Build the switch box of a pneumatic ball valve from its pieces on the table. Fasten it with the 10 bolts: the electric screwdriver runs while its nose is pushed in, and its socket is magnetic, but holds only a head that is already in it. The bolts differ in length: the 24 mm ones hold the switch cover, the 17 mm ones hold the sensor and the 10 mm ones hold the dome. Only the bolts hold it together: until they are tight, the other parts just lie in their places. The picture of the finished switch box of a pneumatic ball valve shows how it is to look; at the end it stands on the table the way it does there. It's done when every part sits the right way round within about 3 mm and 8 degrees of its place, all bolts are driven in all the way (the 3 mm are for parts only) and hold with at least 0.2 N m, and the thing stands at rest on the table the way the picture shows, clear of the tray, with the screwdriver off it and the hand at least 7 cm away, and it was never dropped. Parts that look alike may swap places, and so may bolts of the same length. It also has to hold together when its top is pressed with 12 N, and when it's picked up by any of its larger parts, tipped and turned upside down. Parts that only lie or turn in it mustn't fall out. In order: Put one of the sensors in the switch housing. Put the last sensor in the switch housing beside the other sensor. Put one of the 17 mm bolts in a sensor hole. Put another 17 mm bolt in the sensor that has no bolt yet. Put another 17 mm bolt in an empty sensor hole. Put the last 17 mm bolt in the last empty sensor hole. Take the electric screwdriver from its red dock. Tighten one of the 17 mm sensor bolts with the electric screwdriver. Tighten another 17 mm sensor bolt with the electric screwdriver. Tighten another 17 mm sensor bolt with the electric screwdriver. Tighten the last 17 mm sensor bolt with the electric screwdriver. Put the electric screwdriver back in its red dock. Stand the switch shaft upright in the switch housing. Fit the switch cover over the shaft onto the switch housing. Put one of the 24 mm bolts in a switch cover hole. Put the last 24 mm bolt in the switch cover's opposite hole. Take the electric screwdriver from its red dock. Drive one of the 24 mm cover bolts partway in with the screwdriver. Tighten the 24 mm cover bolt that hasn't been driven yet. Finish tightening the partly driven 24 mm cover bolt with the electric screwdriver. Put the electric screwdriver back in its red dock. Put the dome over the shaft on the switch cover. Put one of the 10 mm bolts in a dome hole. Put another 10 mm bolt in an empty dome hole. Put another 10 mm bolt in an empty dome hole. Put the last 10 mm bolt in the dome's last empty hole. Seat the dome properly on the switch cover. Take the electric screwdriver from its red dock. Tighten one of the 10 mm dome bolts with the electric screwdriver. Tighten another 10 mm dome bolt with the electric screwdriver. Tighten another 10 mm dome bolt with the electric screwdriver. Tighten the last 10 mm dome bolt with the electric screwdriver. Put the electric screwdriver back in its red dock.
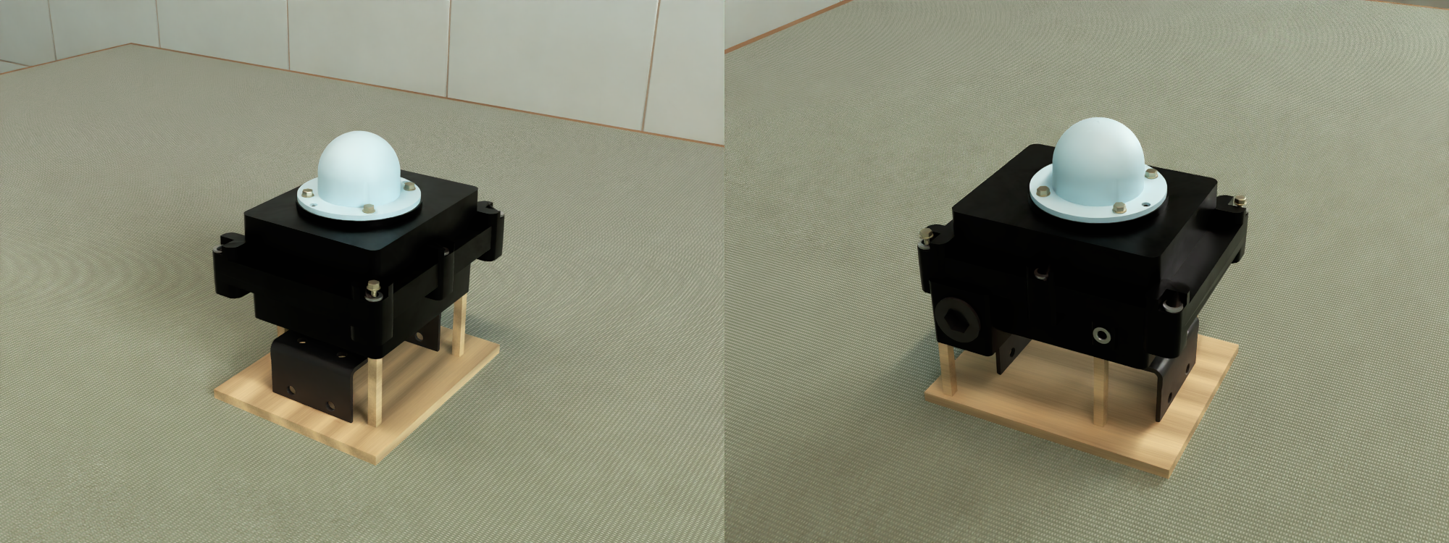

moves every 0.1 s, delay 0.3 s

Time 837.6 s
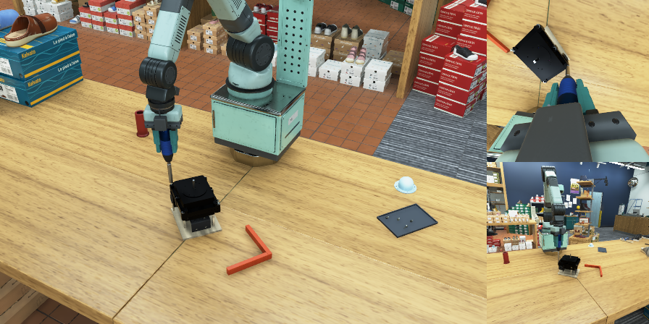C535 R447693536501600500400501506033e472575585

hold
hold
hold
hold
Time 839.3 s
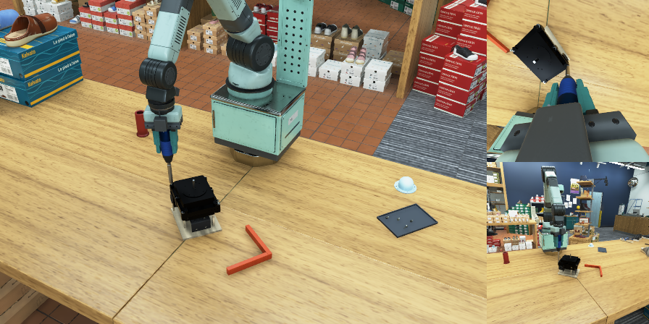C535 R446694536501600500400501506033e472575585

hold
hold
R499503500
hold
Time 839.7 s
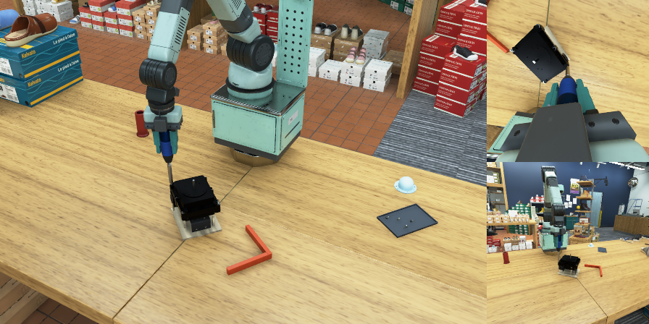C535 R447694536501600500400501506033e472575585

hold
hold
R499503500
hold
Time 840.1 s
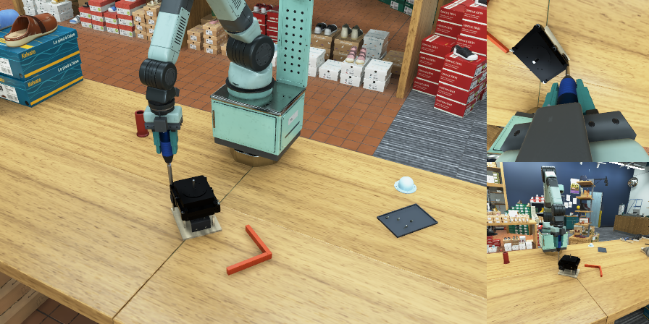C535 R447694536501600500400501506033e472575584

hold
hold
hold
R499503500
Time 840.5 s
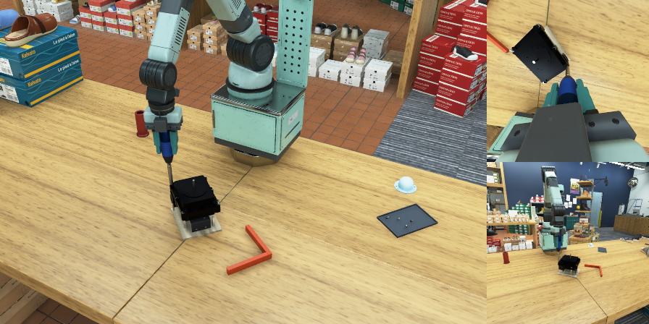C535 R447694536501600500400501506033e472575584

hold
hold
hold
R499503500
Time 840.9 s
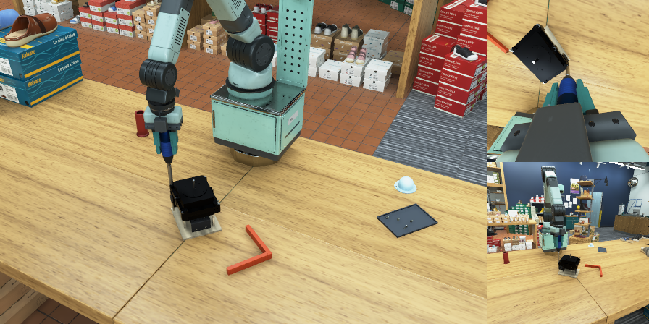C535 R447694536501600500400501506033e472575584

hold
hold
hold
hold
